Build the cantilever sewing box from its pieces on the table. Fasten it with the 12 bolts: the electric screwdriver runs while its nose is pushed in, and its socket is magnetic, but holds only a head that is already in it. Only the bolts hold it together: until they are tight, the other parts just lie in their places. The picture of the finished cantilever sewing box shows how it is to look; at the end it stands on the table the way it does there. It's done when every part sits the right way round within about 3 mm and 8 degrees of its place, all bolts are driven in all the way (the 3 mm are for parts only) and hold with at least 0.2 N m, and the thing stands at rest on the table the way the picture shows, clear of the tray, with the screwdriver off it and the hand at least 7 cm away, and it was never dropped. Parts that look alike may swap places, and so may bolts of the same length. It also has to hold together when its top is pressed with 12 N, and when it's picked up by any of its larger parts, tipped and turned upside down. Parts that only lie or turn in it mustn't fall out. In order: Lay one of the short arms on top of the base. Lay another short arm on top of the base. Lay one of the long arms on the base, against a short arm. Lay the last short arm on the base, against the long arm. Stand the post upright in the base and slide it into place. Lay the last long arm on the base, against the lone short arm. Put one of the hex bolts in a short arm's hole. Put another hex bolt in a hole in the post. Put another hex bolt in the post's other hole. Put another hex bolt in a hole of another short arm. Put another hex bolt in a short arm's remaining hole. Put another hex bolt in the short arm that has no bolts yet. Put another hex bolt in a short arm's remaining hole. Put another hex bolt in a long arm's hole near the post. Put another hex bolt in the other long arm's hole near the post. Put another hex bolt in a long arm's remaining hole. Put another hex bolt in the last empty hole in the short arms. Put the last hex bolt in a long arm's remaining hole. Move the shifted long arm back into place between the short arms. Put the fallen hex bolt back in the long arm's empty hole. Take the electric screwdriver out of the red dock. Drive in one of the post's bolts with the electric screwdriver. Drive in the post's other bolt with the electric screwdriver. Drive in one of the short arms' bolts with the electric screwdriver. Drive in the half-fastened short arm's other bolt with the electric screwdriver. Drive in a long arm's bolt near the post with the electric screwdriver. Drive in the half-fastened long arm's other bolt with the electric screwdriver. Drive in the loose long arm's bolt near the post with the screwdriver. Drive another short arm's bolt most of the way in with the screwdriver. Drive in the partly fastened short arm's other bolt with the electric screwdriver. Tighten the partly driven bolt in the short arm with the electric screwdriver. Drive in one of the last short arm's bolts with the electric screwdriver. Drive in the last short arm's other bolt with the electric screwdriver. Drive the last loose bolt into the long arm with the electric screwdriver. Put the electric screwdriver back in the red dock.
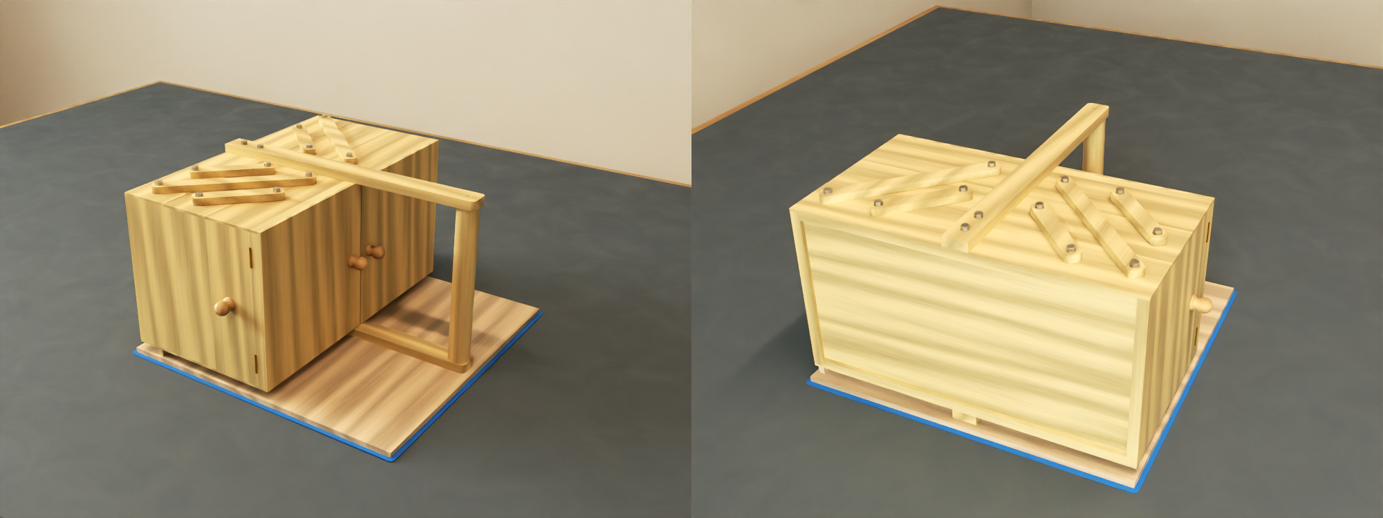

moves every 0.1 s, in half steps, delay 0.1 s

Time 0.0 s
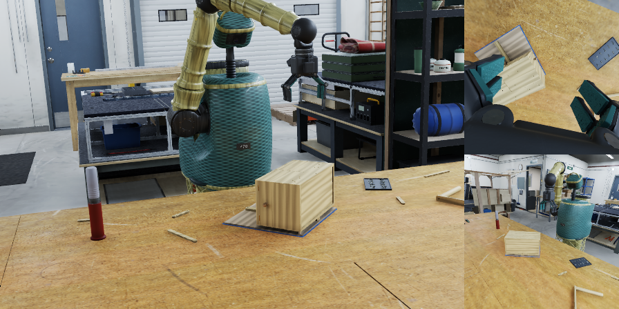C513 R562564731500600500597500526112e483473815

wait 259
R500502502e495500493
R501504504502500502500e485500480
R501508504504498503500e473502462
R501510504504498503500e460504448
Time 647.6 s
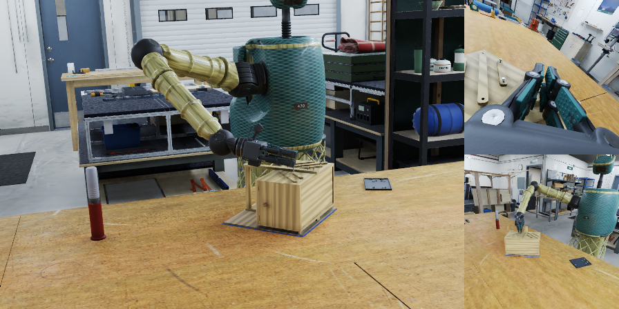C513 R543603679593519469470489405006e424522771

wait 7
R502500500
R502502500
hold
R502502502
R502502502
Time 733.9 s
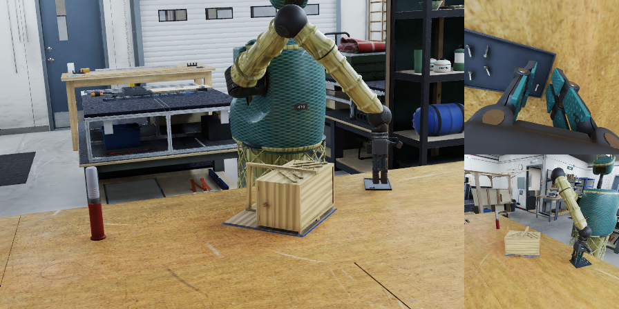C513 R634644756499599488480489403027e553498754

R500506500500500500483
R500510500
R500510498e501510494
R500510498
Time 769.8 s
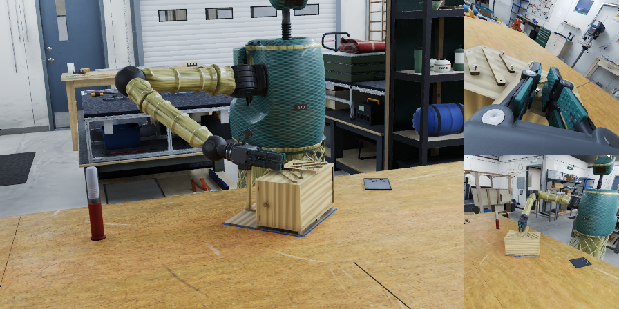C513 R533606686587512453454490412013e404547787

R518478515503496506500
R529474524505494511500
R538474535508494515500
R551478545511492522500e522428487
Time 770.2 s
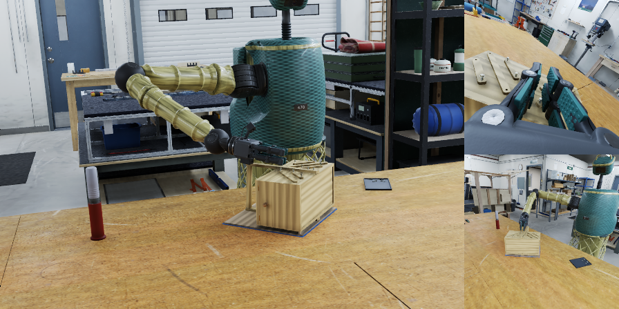C513 R537602689588517456457490410013e405542787

R561484555513488524500
R571488560513488526500
R574494562514488528500
R576496565514486528504
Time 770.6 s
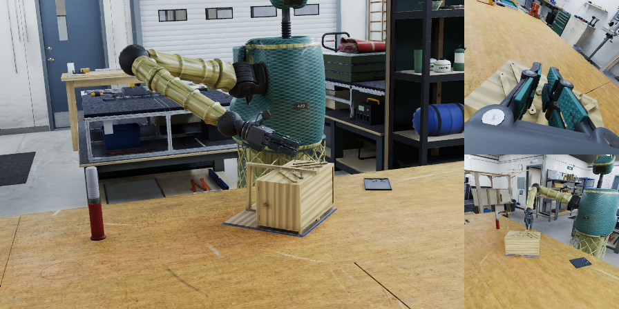C513 R549599699587534464465491407013e412524783

R578498569514486528500
R581506573512486528500
R581512571511488526500
R580520567509488523500
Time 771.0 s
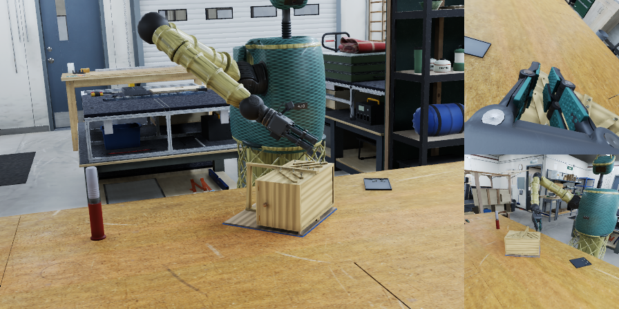C513 R565599714581554476475494403017e434496776

R578526567509488521500
R574532566510488519505
R571536570508488517500
R569538570506488515508
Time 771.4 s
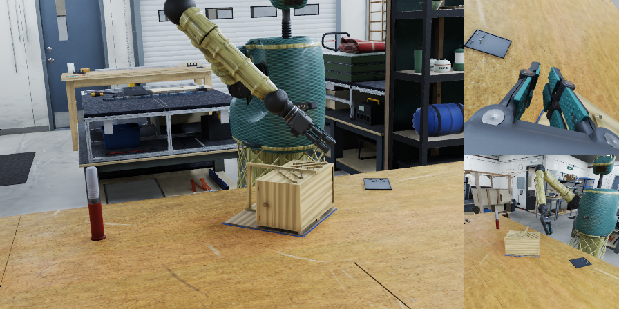C513 R582604728572568487484498401019e460481769

R570542566504490515500
R573542562504490515500
R573544562504490513500
R573542560503490510500
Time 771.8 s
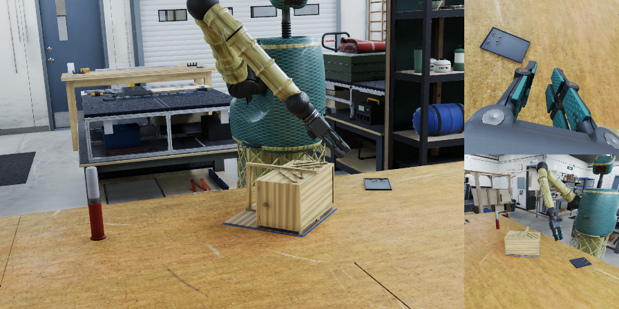C513 R597613742565576495492500400027e481479762

R573540560501490510500
R571540560501490508500e592522476
R567542561501490508500
R564542563501490506500
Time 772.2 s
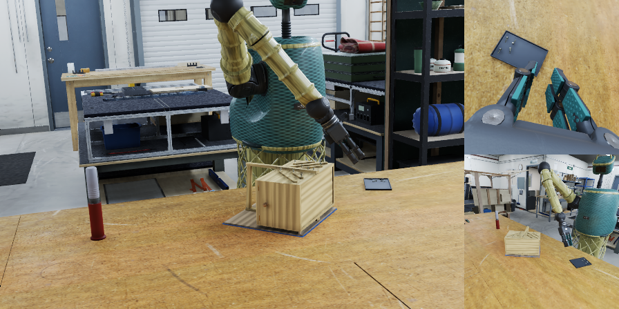C513 R612622755559581501499501400027e501483755

R564540563499490504500e567550468
R565542561499490504500e563558466
R563544559497492504500
R557542554498492502500
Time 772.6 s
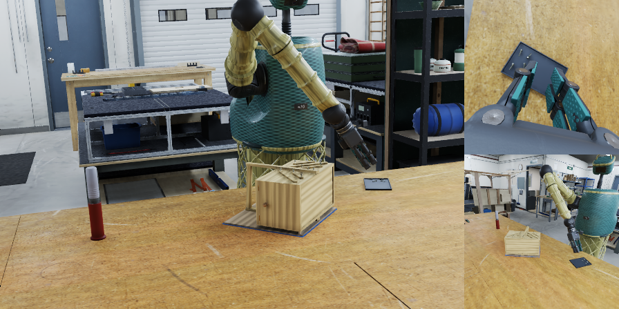C513 R626631769555583505507501400027e518492750

R549536543498494502500
R537530529498496500500
R523526521498496500500
R513518512
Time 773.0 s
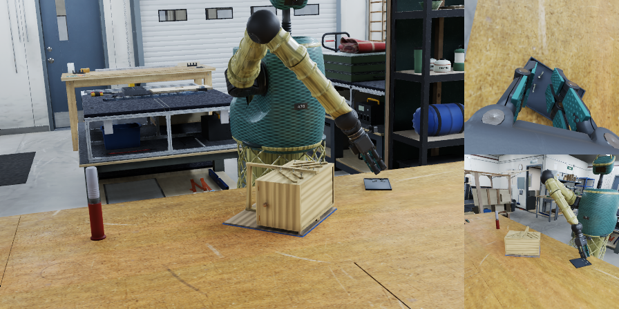C513 R637640778553585506511500401027e530503745

R506510503
R502506500
hold
hold
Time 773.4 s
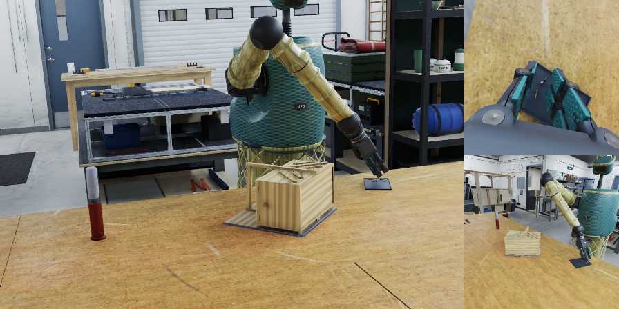C513 R639642779553585506512499401027e531507743

hold
hold
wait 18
R500500500500500500496
R500502500
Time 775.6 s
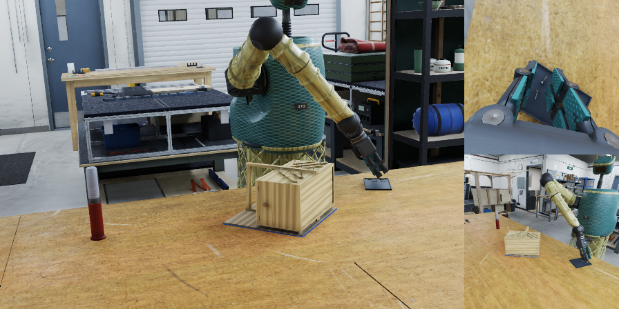C513 R639643779553584506512499401027e531508743

R498506498500502500487
R498508498
R498508498502504500500
R500508500
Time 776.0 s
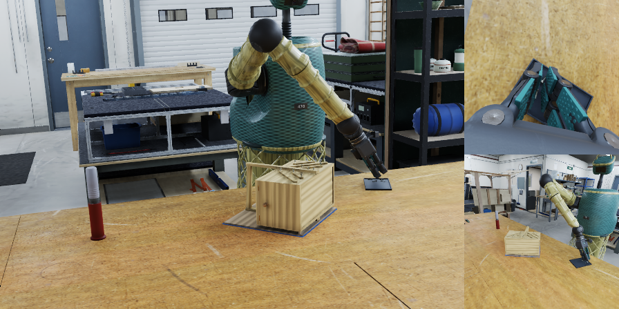C513 R639644779553584506511500401010e531509742

R500510500
R502512500
R502512500
R502510500
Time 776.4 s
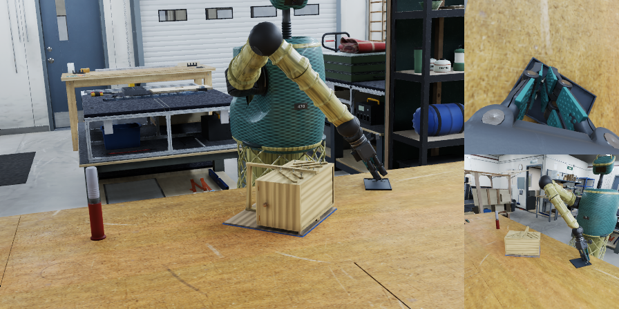C513 R639646779553584506510500400010e530512741

R500506498
R500504498
R500504500
hold
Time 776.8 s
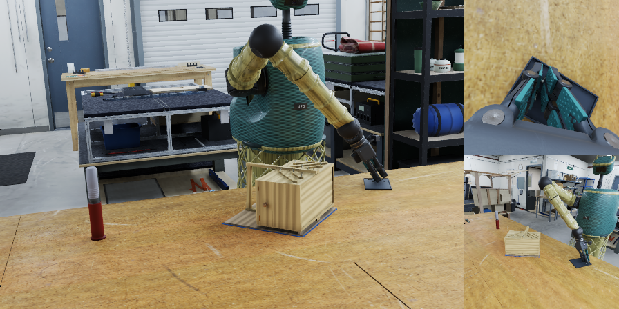C513 R639647779553584506510500400010e531514741

R500500500
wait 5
R500500500500500500497
hold
hold
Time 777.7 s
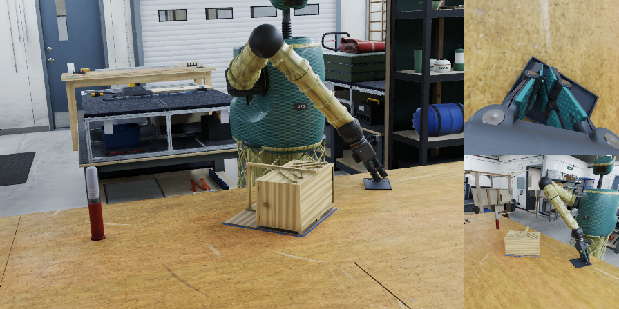C513 R639647779553584505510500400007e530514741

hold
hold
R500500502500500500496
R498500500500502500497
R497500496500508500500
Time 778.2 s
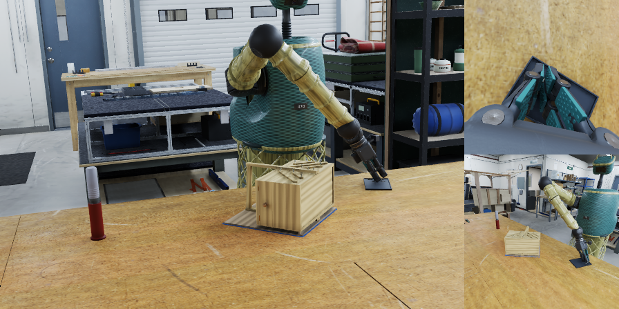C513 R639647779553584505510500400006e530514741

R493500491500514500500
R490500487500518500500
R488500484500522500500
R488502480500526500500
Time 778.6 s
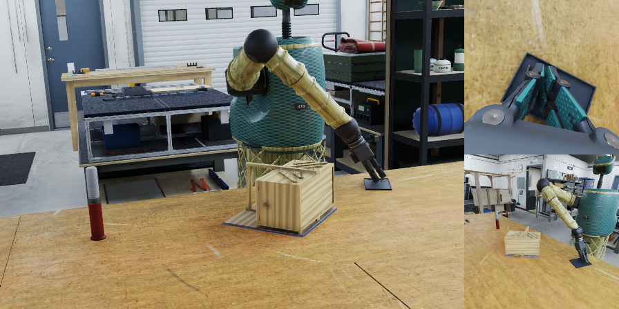C513 R637647776553585500499500400006e526518739

R488502482500524500500
R488500484498520500500
R491500491498512500500
R496500497500506500500
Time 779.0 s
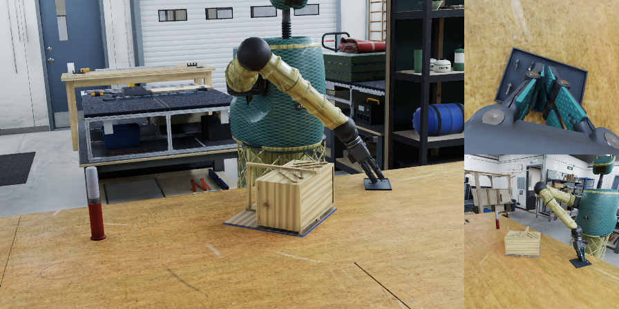C513 R634647773553584491483500402006e520524736

R500500500500502500504
hold
hold
hold
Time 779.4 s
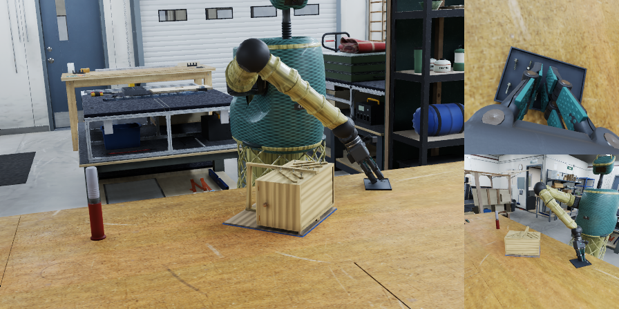C513 R634647773553584490481500402010e519525736

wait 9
R500498500
R500494500500500502500
R502490500501500506500
R504490501502500514500e547440522
R506494501505500523507
